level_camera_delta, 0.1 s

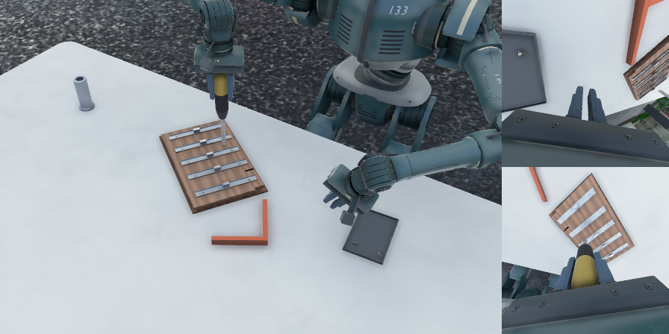R -68 698 1004, 1 100 0, -100 1 4, 33. L 198 863 801, -29 86 43, -77 -48 43, 11. Base. Camera 1692, 0 68 73, 100 -1 0

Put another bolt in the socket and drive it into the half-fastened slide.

R468503513500500500468 L512502481497461474500 B500500500
